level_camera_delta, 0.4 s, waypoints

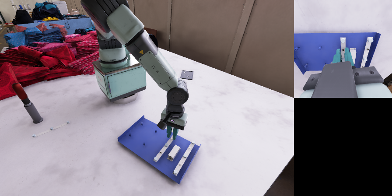R 94 494 418, 0 100 1, 89 0 -47, 14. Camera 553, -2 58 82, 100 3 0

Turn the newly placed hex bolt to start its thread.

R500504500500500500487
